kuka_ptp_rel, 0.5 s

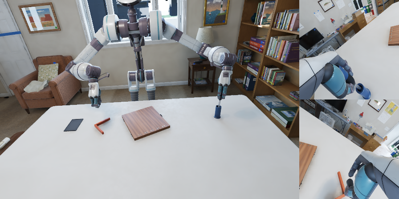R joints 25 52 -33 125 27 -76 48, 558 -252 175, 0 0 -100, 100 0 0, 0, tips 24 43 133, 27 73 135, 9 54 93. L joints -8 57 21 101 72 -61 -19, 521 608 185, 1 -3 -100, -97 26 -2, 21, tips 21 -37 153, 34 -79 154, 8 -77 154. Torso joints 563. Base. Camera 1546 199 760, -87 -7 -49, -4 100 -9

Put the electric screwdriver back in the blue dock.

L: PTP_REL {A1 0.58, A2 -2.11, A3 -2.91, A4 -2.63, A5 -1.21, A6 2.92, A7 -2.53}
L: GRIP(6.2)
